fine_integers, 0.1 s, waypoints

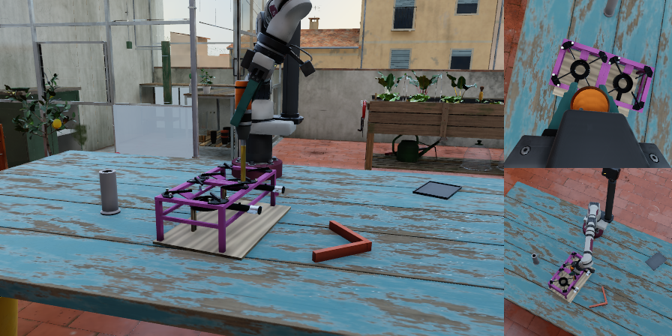R 505 87 253, 4 -43 -90, -100 -10 1, 35. Camera 1343 339 364, -94 -25 -24, -26 97 1
50520,8730,25274,20716,-18792,4674,3451

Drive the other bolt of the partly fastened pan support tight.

50047,9169,24802,20761,-18746,4686,6
